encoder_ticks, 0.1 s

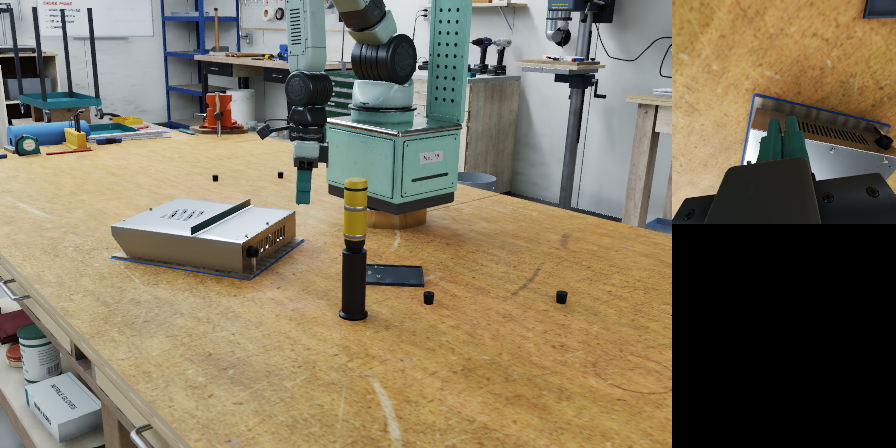R joints -9 36 9 141 94 -8 137, 297 51 869, 5 -3 -100, 56 83 0, 6. Camera 1094 1133 1217, -61 -74 -29, -78 63 1
1950,2463,2156,3653,3115,1955,3602,6

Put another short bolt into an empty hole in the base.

2036,2487,2195,3634,3235,1946,3515,0
